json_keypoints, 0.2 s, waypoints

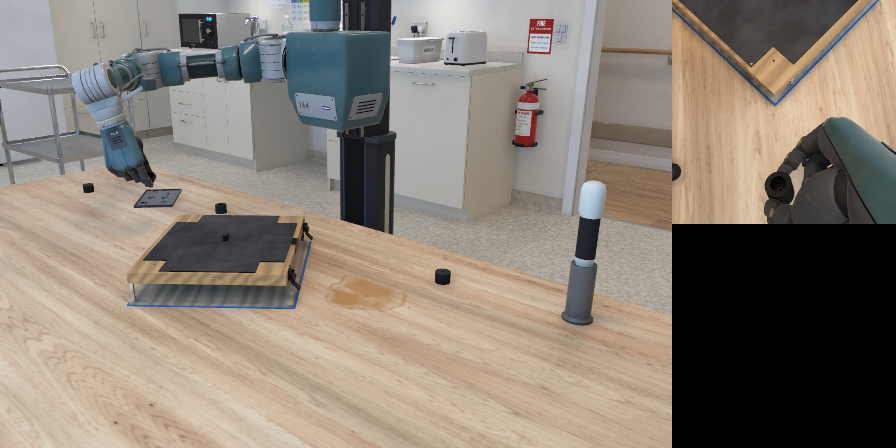R 472 -138 122, -57 -31 -76, 38 72 -58, 12, tips 15 28 124, 15 66 125, 7 45 63, -10 43 56, -22 42 51. Base. Camera 1149 1107 472, -67 -66 -32, -70 71 -1
{"arm": {"points": [540.3, -100.8, 214.0, 466.2, -150.0, 131.8, 478.4, -126.5, 113.1], "thumb": [14.6, 28.0, 124.0], "index": [15.2, 65.6, 125.1], "middle": [6.8, 45.2, 62.6], "ring": [-9.9, 43.0, 55.7], "little": [-21.7, 41.7, 50.7]}, "base": [0.0, 0.0, 0.000]}

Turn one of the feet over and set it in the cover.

{"arm": {"points": [547.0, -71.9, 222.9, 472.9, -110.0, 135.9, 478.7, -93.5, 126.1], "thumb": [15.9, 36.8, 121.7], "index": [16.2, 56.4, 122.8], "middle": [6.8, 45.2, 62.5], "ring": [-10.0, 43.3, 55.6], "little": [-21.3, 41.7, 50.7]}, "base": [0.1, 0.0, 0.000]}
